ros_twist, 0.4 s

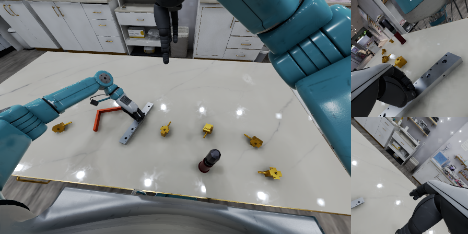R 495 58 384, 0 0 -100, 100 0 0, 96, tips 15 -12 123, 21 106 124, 4 106 125. L 483 251 31, 0 -1 -100, 30 95 -1, 2, tips 16 -49 121, 21 -64 124, 4 -68 124. Base. Camera 160 7 538, 57 6 -82, 10 -100 0

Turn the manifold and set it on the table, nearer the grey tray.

right_twist: {linear: {x: 0.000, y: 0.000, z: 0.000}, angular: {x: 0.00, y: 0.00, z: 0.00}}
right_gripper: {position: 0.096}
right_thumb: {thumb_x: 0.000, thumb_y: 0.000, thumb_z: 0.000}
right_index: {index_x: 0.000, index_y: 0.000, index_z: 0.000}
right_middle: {middle_x: 0.000, middle_y: 0.000, middle_z: 0.000}
left_twist: {linear: {x: -0.001, y: -0.003, z: 0.008}, angular: {x: 0.00, y: 0.00, z: 0.00}}
left_gripper: {position: 0.006}
left_thumb: {thumb_x: 0.000, thumb_y: 0.000, thumb_z: 0.000}
left_index: {index_x: 0.001, index_y: -0.001, index_z: 0.003}
left_middle: {middle_x: 0.000, middle_y: 0.000, middle_z: 0.000}
cmd_vel: {linear: {x: 0.000, y: 0.000}, angular: {z: 0.000}}
